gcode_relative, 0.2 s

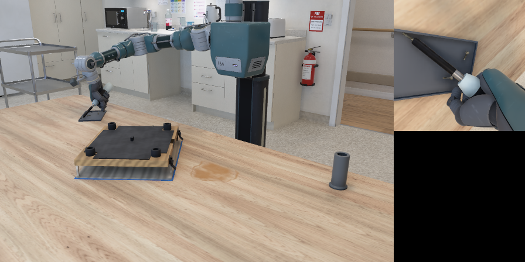R 416 -422 27, -43 59 -68, -5 -77 -63, 0, tips 35 64 103, 20 38 67, 6 37 67, -9 33 63, -22 32 59. Base. Camera 1320 997 472, -68 -66 -32, -69 72 -1

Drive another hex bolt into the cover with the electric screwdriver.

G91 G1 X1.8 Y-10.1 Z0.4 A-0.1 B-0.1 C4.7 S0.0
